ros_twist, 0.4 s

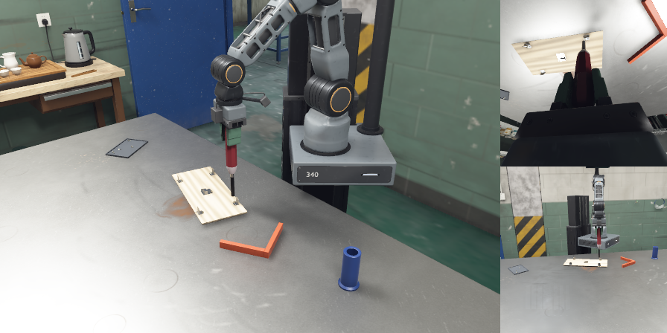R 232 -284 982, -1 0 -100, 87 50 0, 28. Base. Camera 1337 -185 1477, -88 -4 -47, -3 100 -2

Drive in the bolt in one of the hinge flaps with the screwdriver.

twist: {linear: {x: 0.004, y: 0.006, z: -0.029}, angular: {x: 0.00, y: 0.00, z: 0.00}}
gripper: {position: 0.000}
cmd_vel: {linear: {x: 0.000, y: 0.000}, angular: {z: 0.000}}
